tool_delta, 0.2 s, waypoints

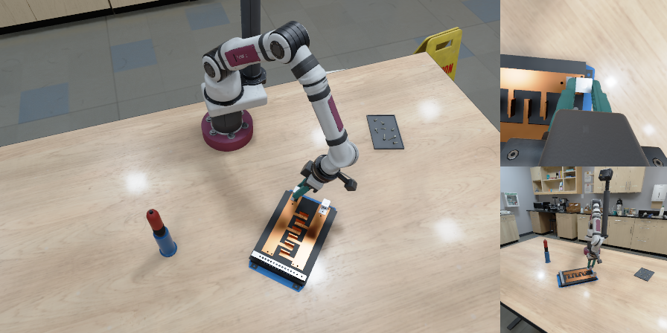R 121 929 583, -33 93 17, 46 0 89, 21. Camera 972, -2 81 59, 100 2 0

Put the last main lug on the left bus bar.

R499499502500500500479
